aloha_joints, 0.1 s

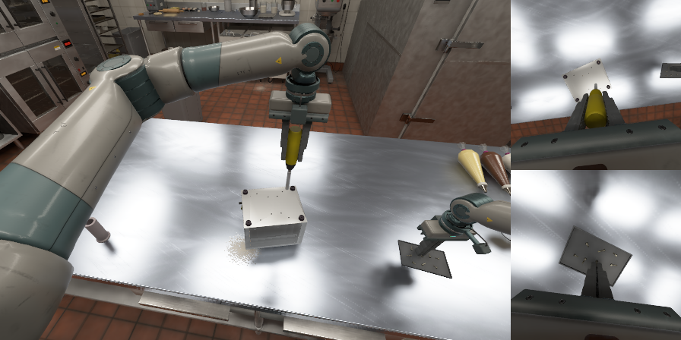R joints 74 60 -109 82 -95 56 -163, 581 -504 17, 2 0 -100, -15 99 0, 2. L joints 95 13 -82 90 -85 99 78, 599 -16 376, 0 0 -100, 0 -100 0, 33. Torso joints 783. Camera 139 10 753, 71 11 -69, 15 -99 0
[1.658, 0.227, -1.428, 1.576, -1.485, 1.730, 1.364, 0.25, 1.300, 1.041, -1.898, 1.438, -1.661, 0.971, -2.841, 0.01, 0.783]

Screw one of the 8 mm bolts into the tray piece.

[1.660, 0.227, -1.428, 1.576, -1.484, 1.732, 1.364, 0.18, 1.317, 1.036, -1.882, 1.438, -1.606, 1.019, -2.823, 0.00, 0.783]
